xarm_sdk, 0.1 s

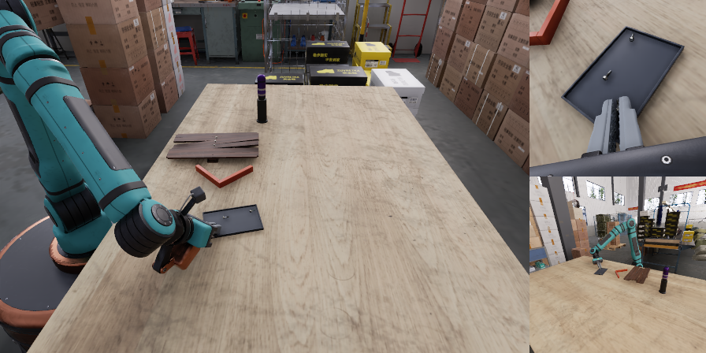R 546 -323 18, 49 59 -64, 77 -64 0, 6. Base. Camera 601 -898 572, 10 81 -58, 99 -14 -1
arm.set_servo_cartesian([546.4, -323.0, 18.4, 180.0, -50.0, 50.1])
arm.set_gripper_position(46)
base.move(0.0, 0.0, 0.0)

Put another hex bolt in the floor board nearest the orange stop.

arm.set_servo_cartesian([546.6, -323.2, 20.9, 179.9, -49.8, 50.2])
arm.set_gripper_position(0)
base.move(0.2, -0.1, 0.0)
